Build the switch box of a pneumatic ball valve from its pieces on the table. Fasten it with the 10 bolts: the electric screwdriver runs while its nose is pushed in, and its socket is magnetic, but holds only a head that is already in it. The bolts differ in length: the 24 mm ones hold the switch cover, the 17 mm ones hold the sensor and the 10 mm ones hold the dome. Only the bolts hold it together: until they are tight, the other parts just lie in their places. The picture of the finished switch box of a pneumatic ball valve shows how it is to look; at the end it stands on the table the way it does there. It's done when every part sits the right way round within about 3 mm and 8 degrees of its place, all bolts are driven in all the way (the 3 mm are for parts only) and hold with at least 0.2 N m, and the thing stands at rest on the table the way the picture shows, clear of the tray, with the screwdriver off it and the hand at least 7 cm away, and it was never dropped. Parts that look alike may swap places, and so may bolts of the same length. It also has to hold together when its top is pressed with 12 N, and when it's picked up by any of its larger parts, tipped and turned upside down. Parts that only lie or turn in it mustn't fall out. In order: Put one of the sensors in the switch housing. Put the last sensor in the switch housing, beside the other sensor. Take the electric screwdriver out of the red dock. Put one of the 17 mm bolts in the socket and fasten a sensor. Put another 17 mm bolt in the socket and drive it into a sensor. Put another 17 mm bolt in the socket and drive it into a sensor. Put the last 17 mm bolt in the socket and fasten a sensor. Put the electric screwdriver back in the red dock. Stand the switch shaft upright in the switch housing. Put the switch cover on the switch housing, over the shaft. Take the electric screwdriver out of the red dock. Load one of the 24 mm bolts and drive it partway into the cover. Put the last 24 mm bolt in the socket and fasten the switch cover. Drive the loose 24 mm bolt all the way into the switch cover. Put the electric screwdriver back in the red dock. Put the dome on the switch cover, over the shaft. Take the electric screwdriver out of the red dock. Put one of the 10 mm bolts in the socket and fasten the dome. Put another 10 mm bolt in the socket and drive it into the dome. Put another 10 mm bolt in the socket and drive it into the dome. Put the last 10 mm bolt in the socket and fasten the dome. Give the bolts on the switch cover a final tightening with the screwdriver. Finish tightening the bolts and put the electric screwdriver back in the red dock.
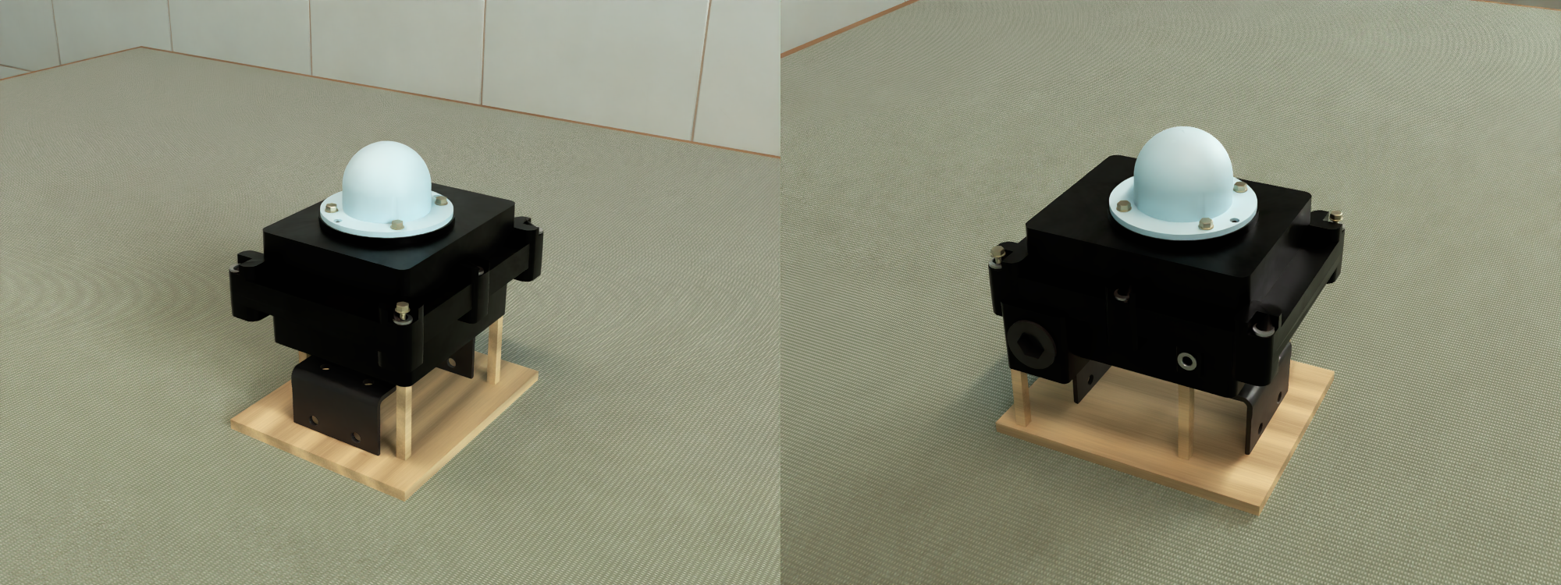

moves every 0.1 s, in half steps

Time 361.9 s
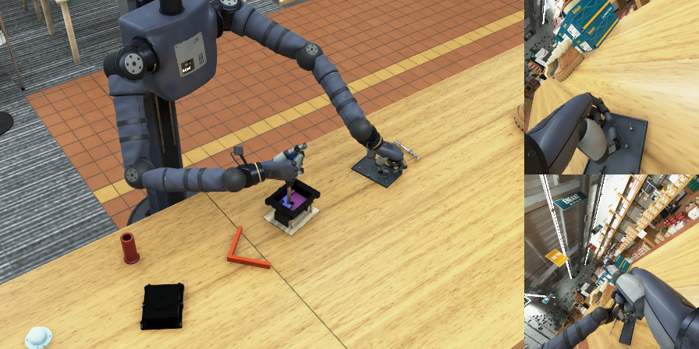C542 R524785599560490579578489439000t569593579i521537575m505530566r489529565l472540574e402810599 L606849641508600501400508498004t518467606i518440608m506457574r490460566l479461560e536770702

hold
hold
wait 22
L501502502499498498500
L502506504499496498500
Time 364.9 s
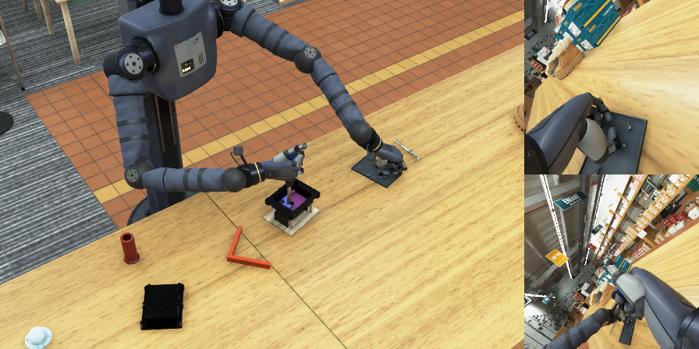C542 R524785599560490579578489439000t569593579i521537575m505530566r489529565l472540574e402810599 L606852641509600500400509496003t518466605i518440608m506457574r490460566l479461560e535772701

L501504502t500501501
L501504502t500497501i500504500
Lt500499500i500502499
Lt500496499i500504498m500500497r500500498l500500498
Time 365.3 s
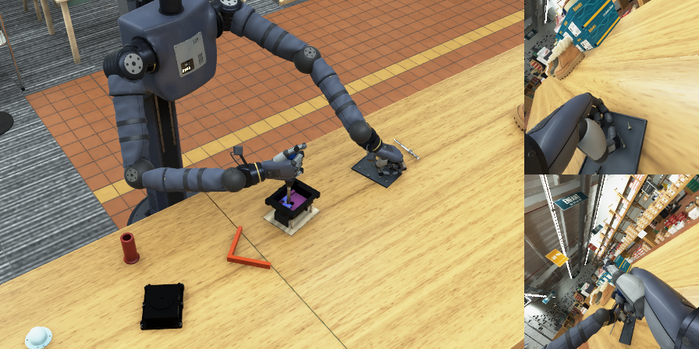C542 R524785599560490579578489439000t569593579i521537575m505530566r489529565l472540574e402810599 L606852641509600500400509496000t518464605i518442608m506457574r490460566l479461560e535772701

Lt501496498i501505497r500500497l501500497
Li501504498m500500497r500500497
Lm500500497r500500497l501499497
L500498500t500498500i500502500m500500497r500500497
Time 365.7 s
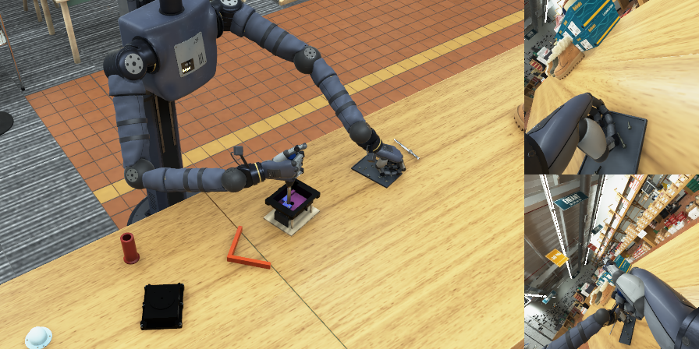C542 R524785599560490579578489439000t569593579i521537575m505530566r489529565l472540574e402810599 L606852642509600500400509496000t518461603i519446605m506457570r490460562l479461556e534773701

Lm500500497l500500498
Lt500498500i500502500m500500497r500499497l500500498
Lt500497500i500502500m500500497l500500498
Li500503499m500500497r500499497l500499498
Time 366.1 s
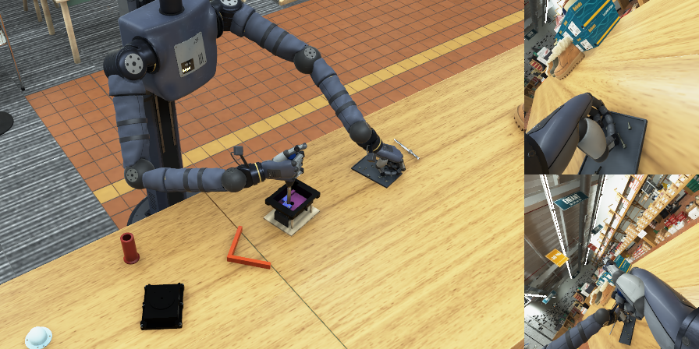C542 R524785599560490579578489439000t569593579i521537575m505530566r489529565l472540574e402810599 L606852641509600500400509496000t518460604i519446606m506456566r490459559l479460554e534773701

Lt500497499m500500497l500499498
Lt500496499m500499498r500499498
L498502501i501504498m500499498l500499499
L497502499500498500500m500499499r500499499l500499499
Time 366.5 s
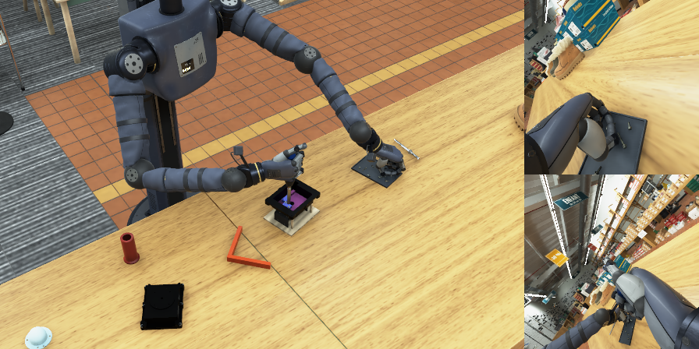C542 R524785599560490579578489439000t569593579i521537575m505530566r489529565l472540574e402810599 L606852641509600500400509496000t518459605i519446607m506456563r490458557l478459552e535773701

Lr500499499
hold
hold
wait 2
L500498500
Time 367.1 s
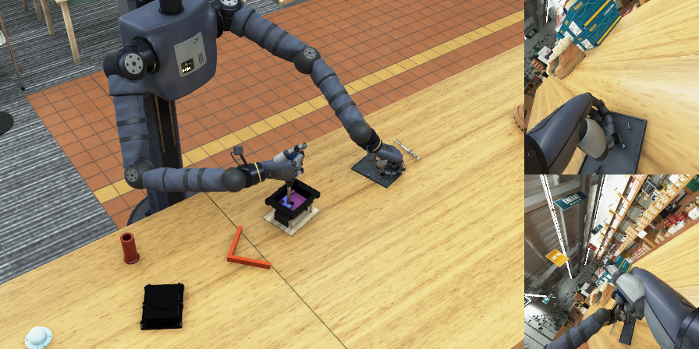C542 R524785599560490579578489439000t569593579i521537575m505530566r489529565l472540574e402810599 L606852641509600500401509495000t518459605i519446607m506455563r490457556l478458551e534773700

L500492500
L500486500
L500484500
L501482502
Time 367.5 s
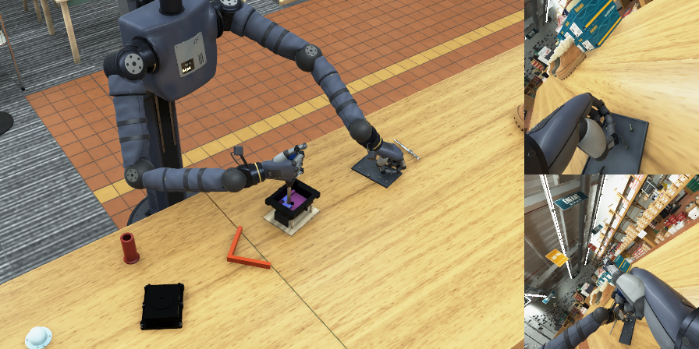C542 R524785599560490579578489439000t569593579i521537575m505530566r489529565l472540574e402810599 L606849641509600500401509495000t518459605i519446607m506455563r490457556l478458551e535771702

L501478502
L501480502
hold
L498498501
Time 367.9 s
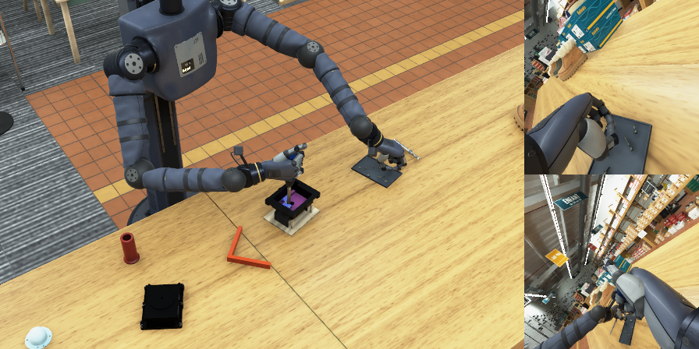C542 R524785599560490579578489439000t569593579i521537575m505530566r489529565l472540574e402810599 L606846641509600500401509495000t518459605i519446607m506455563r490457556l478458551e537769704

Lt501496498
hold
hold
hold
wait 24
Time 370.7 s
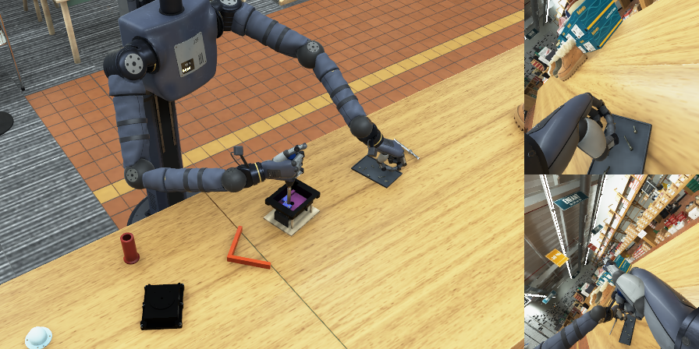C542 R524785599560490579578489439000t569593579i521537575m505530566r489529565l472540574e402810599 L606846641509600500401509495000t518459605i519446607m506455563r490457556l478458551e537769704

L487498510500498500500
L469494523499492503500
L449486542499486503500
L433476554499480503500e532466567
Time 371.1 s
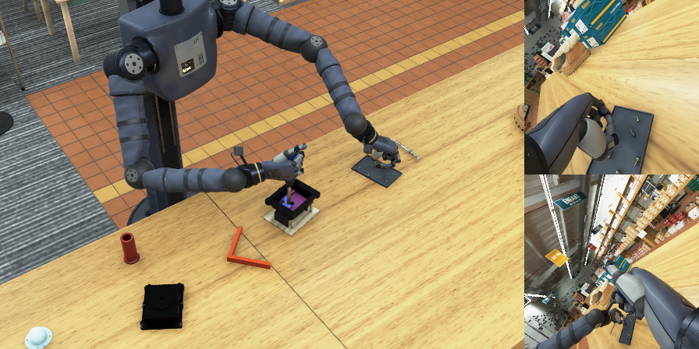C542 R524785599560490579578489439000t569593579i521537575m505530566r489529565l472540574e402810599 L600845646508600501401508489000t518459605i519446607m506455563r490457556l478458551e541766712

L421476562499474503500
L417482563500472504500
L414490565501472506500e511488550
L414496565501472506500i500504498
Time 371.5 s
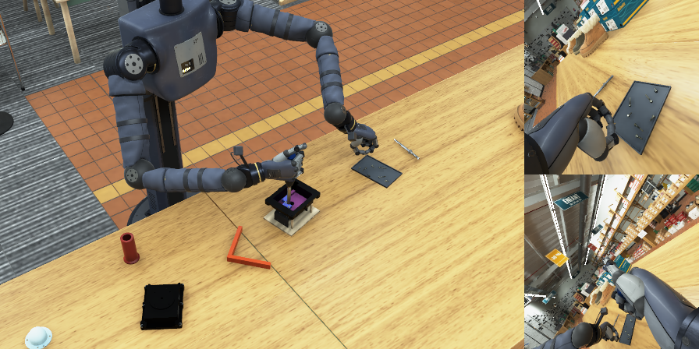C542 R524785599560490579578489439000t569593579i521537575m505530566r489529565l472540574e402810599 L582841660506600501405506470000t518459605i519446607m506455563r490457556l478458551e545761725

L420514560500474504500
L433532554500478504500e500516524
L459542535502486504500
L484540512
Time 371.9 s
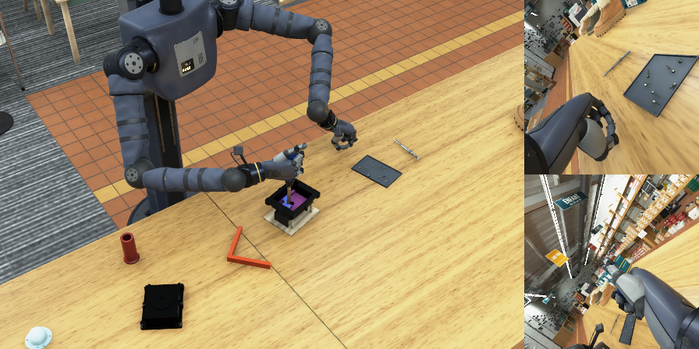C542 R524785599560490579578489439000t569593579i521537575m505530566r489529565l472540574e402810599 L568847670504600501410504456000t518459605i519446607m506455563r490457556l478458551e545764731

L496526500
L497510499
hold
hold
